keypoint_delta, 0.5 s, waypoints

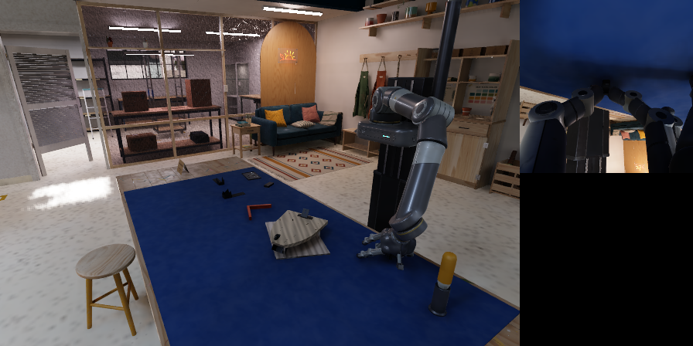R 492 666 933, 17 80 58, -95 -2 30, 5, tips 0 -16 175, 30 112 166, 0 12 176, -30 95 176. Base. Camera 690, -1 33 94, 100 2 0

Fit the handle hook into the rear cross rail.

R500486499499499501507499498t500502499i500489507m500496498r500502499 B500500500
